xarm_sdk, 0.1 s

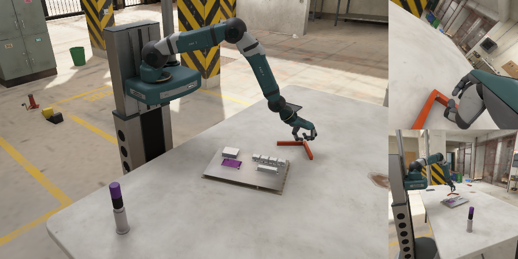R 561 419 40, 8 10 -99, 80 59 13, 4, tips 18 33 106, 18 60 108, 7 44 74. Base. Camera 1188 -785 815, -66 58 -48, 67 74 -4
arm.set_servo_cartesian([560.7, 418.7, 39.9, 172.8, -1.4, 126.9])
arm.set_gripper_position(32)
arm.move_thumb(17.5, 33.4, 106.4)
arm.move_index(18.0, 60.4, 107.8)
arm.move_middle(6.7, 43.7, 73.6)
base.move(0.0, 0.0, 0.0)

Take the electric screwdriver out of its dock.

arm.set_servo_cartesian([570.8, 385.7, 46.3, 172.2, 2.1, 128.0])
arm.set_gripper_position(34)
arm.move_thumb(17.6, 32.8, 106.4)
arm.move_index(17.7, 60.5, 107.8)
arm.move_middle(6.6, 43.8, 73.3)
base.move(-0.1, 0.0, 0.0)
